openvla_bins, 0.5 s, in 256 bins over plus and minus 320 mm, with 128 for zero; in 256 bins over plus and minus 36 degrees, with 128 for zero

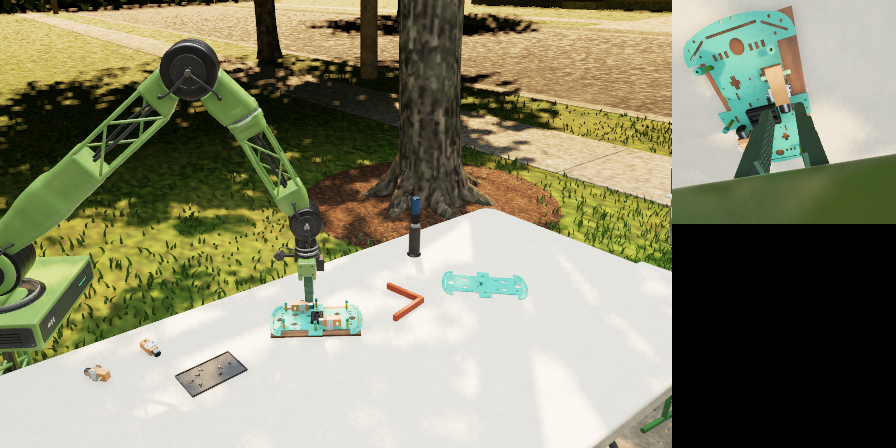R -74 207 1553, 3 91 41, -1 -41 91, 27. Base. Camera 1641, -2 -91 -41

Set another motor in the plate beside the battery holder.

128 126 127 128 128 128 66 128 128 128
